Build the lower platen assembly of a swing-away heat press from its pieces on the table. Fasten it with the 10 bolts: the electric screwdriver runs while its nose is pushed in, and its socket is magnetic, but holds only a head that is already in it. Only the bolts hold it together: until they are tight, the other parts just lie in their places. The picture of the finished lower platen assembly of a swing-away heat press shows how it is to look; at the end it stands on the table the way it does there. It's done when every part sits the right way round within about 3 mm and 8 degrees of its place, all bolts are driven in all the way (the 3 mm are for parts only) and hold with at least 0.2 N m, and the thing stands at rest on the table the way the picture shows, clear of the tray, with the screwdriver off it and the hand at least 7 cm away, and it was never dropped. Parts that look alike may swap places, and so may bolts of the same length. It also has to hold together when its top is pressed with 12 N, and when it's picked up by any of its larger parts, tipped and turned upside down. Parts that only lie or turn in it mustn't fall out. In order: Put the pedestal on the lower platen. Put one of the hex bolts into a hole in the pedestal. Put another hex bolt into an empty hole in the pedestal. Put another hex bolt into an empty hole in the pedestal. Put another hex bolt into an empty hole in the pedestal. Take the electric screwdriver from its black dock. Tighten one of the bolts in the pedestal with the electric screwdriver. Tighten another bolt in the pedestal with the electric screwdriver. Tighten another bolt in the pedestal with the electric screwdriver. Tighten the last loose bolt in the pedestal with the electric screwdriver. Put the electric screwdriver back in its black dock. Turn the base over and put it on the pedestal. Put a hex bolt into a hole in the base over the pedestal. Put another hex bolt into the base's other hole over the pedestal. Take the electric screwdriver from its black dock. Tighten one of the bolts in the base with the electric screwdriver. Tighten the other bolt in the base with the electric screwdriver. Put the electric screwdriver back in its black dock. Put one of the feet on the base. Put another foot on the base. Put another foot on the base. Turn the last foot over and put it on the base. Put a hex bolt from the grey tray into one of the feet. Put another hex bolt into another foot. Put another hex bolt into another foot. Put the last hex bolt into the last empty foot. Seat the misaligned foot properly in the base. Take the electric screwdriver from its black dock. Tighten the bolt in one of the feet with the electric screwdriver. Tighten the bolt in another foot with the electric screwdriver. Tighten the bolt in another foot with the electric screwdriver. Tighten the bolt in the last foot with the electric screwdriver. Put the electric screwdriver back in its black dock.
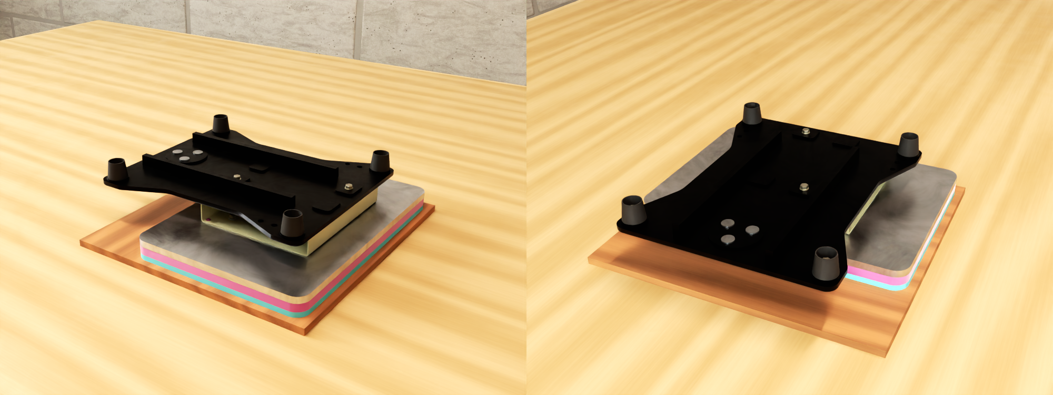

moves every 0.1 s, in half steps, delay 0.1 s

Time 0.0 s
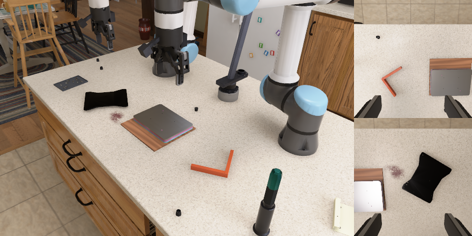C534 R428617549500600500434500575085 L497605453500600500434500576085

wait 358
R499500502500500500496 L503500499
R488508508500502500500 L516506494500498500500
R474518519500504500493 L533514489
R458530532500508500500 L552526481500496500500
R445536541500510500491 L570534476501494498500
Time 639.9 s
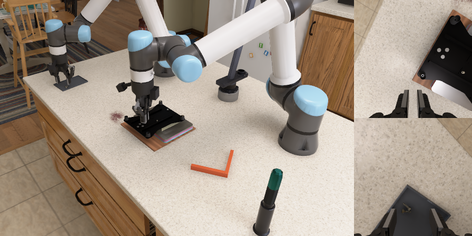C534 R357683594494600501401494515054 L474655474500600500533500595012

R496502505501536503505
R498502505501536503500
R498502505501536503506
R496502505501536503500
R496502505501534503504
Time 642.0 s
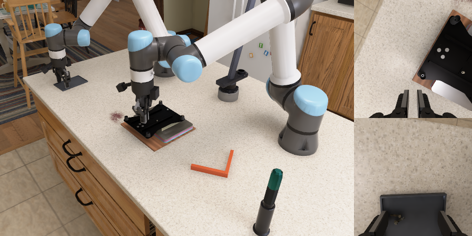C534 R355687597493599507427490568070 L474655474500600500533500595012

R496504505
R496504505
R494504504
R494502504
R496502505
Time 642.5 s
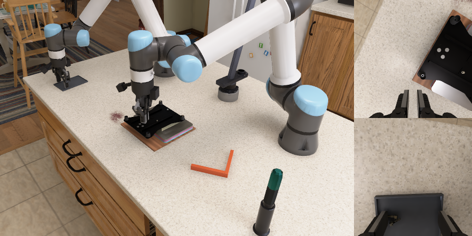C534 R354688598493600507427490568070 L474655474500600500533500595012

R499498502502500501492
R502484496500500500500
R507474488497500497460
R515474476492500492464
R517480470491500490469
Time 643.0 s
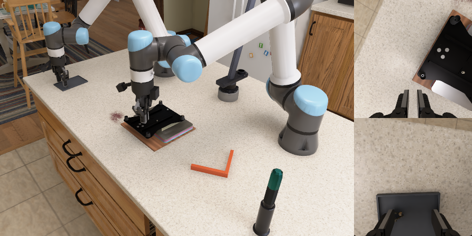C534 R354685597494600506427491568039 L474655474500600500533500595012

R516486474493500490500
R510490482494500493500
R506494492
hold
hold
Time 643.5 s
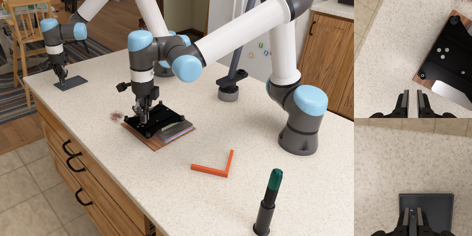C534 R357681591500600501427500568009 L474655474500600500533500595012

hold
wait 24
R500500500500496500500
R500502500500490500500
R500502500500482500500
R501500498500474500500
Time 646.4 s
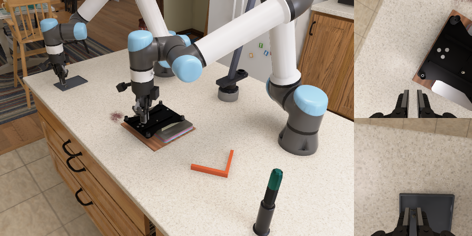C534 R357681592501600500425500566009 L474655474500600500533500595012

R503500499500468500500
R502500501500464500500
R502500501500462500500
R503498499500462500500
R504498500500464500500
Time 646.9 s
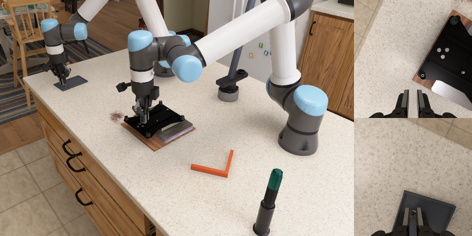C534 R358681591501600500408500540009 L474655474500600500533500595012

R504500502500464500500
R502500501500462500500
R502500501500462500500
R502500501500462500500
R502500501500462500500
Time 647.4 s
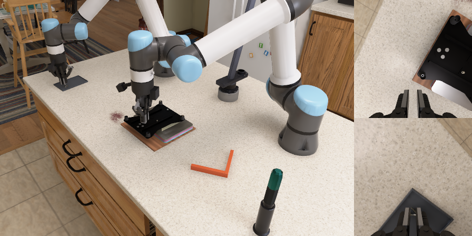C534 R359681591501600501400501506009 L474655474500600500533500595012

R502500501500464500500
R503500499500466500500
R503500499500468500500
R502500501500472500500
R502500501500478500500
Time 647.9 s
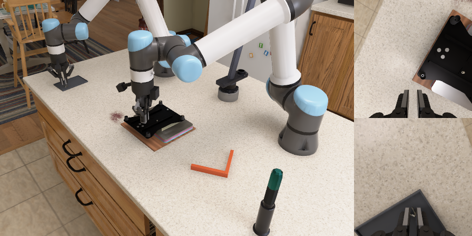C534 R359681591501600501404501472009 L474655474500600500533500595012

R500500500500484500500
R500500500500490500500
R500500500
hold
hold
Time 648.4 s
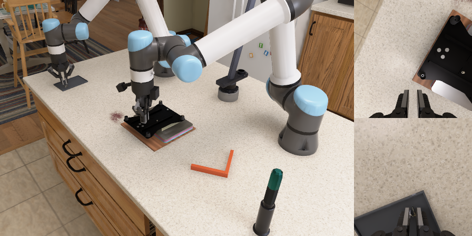C534 R360681592501600501408501460009 L474655474500600500533500595012

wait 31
R500502500495500498500
R500504500489500495500
R499506502482498492500
R499506502476498490500
R499508502476500490500
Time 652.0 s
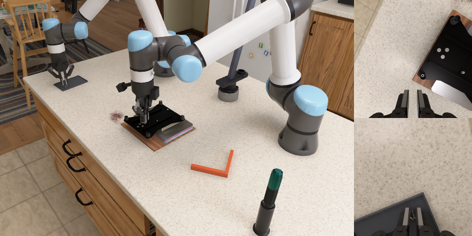C534 R360682592505599491409501459009 L474655474500600500533500595012

R499506502476500490500
R499506502480498491500
R497504501485498494500
R500508500492500494500
R499512502495500498500
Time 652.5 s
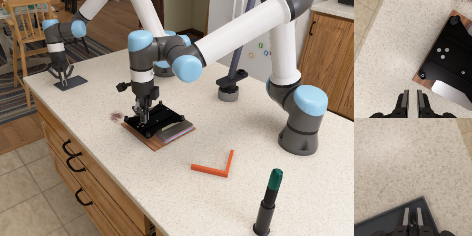C534 R359684592513596474409501458009 L474655474500600500533500595012

R500512500
R500510500500500500500
R500506500
hold
R500500500500490500500
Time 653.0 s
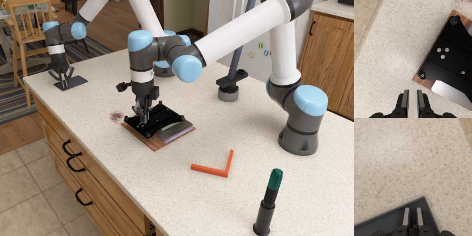C534 R359687592513595472409501458009 L474655474500600500533500595012

R502500501500480500500
R502500501500474500500
R502500501500472500500
R502500501500472500500
R502500501500472500500
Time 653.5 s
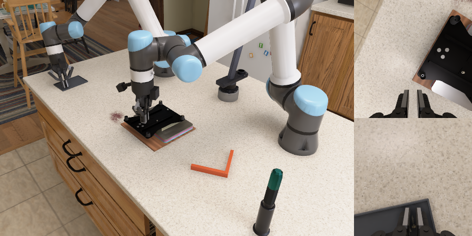C534 R360686592519595475419500441009 L474655474500600500533500595012

R502500501500482500500
hold
hold
hold
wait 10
R500500500500500500491
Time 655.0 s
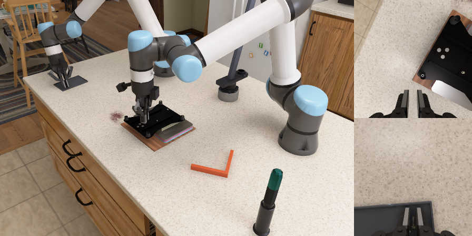C534 R360687592521595477426500433009 L474655474500600500533500595012

hold
hold
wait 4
R500484500
R503464499
R509448489504506502500
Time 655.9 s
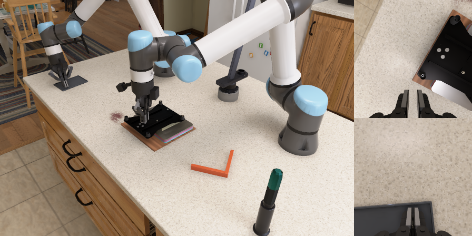C534 R360685592521595477426500433002 L474655474500600500533500595012

R521444477507514503500
R531458464510522507500
R538478453511530509500
R541492450513532510500
R544492449516532509500
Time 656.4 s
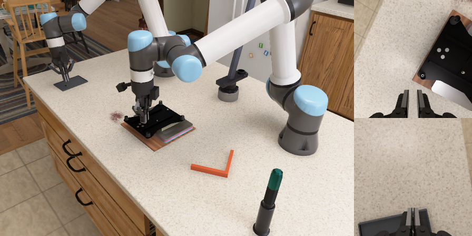C534 R366674585513597481416501445002 L474655474500600500533500595012

R544492449516532507500
R541492450516532507500
R541492450515532506500
R545494452515532505500
R545494452518532504500
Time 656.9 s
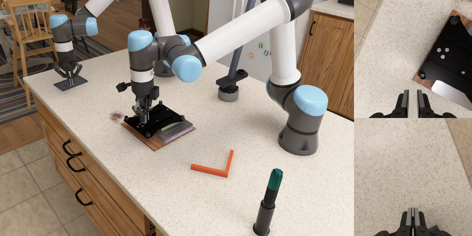C534 R377672571502600494404500473002 L474655474500600500533500595012

R543492451519532502500
R543494451517532501500
R543494451515532500500
R546494450516532498500
R545492448517532496500
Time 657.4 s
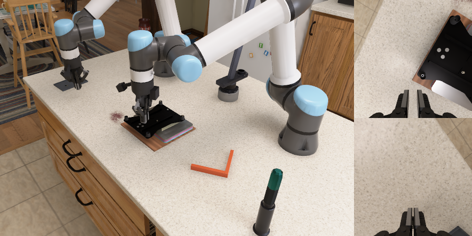C534 R389670558500599510400500504002 L474655474500600500533500595012

R545492448517532496500
R545492448518532495500
R546492450516532494500
R547492448517534492500
R547492448517534492500
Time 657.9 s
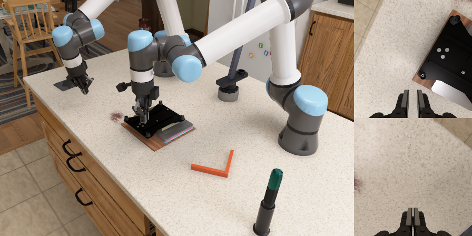C534 R401668543508596525406500534002 L474655474500600500533500595012

R547494448515532491500
R546494450514532489500
R546494450514534489500
R546494450514534489500
R547492448513534486500
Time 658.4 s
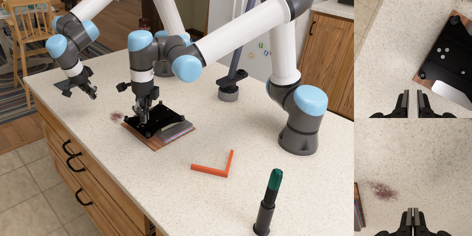C534 R414666529525591534421499561002 L474655474500600500533500595012

R548492447511534485500
R545492448511534485500
R547492448510532482500
R548492447508532482500
R546492446507534484500
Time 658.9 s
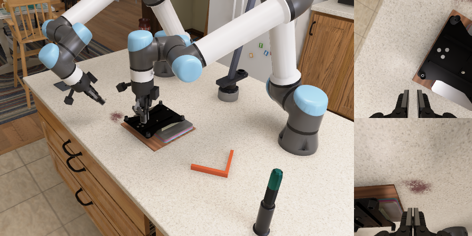C534 R427664515545583533442499582002 L474655474500600500533500595012

R546492446507534484500
R546492446506534481500
R546494446504534482500
R544494445504534482500
R546492446502534481500
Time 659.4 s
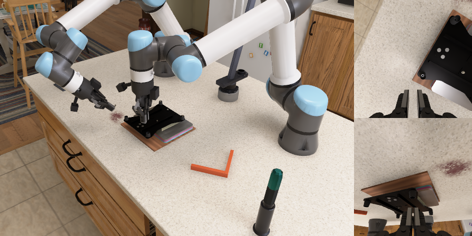C534 R439662500565573522470499595002 L474655474500600500533500595012

R545490448502534481500
R547490448500534480500
R549494449497534481500
R550496452497536481500
R551502459496534483500
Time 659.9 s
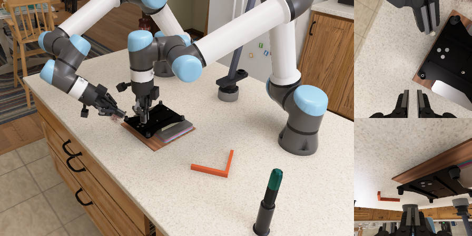C534 R452660486580561501500499600002 L474655474500600500533500595012

R549508467494532484500
R546512474495528487500
R541512481495524487500
R532510486495520491500
R523508493496514494500
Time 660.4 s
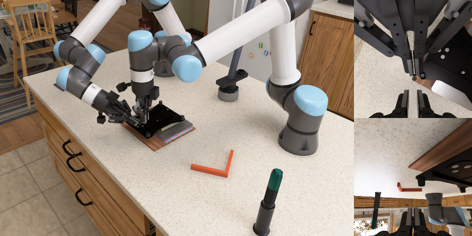C534 R465662477584549478526498597002 L474655474500600500533500595012

R511502496497508497500
R503502499
hold
hold
hold
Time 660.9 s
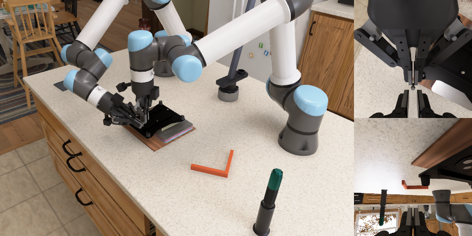C534 R469663476584546472532499595002 L474655474500600500533500595012

R500500500
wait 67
L500504500
L500508500
L499510502
L499508502
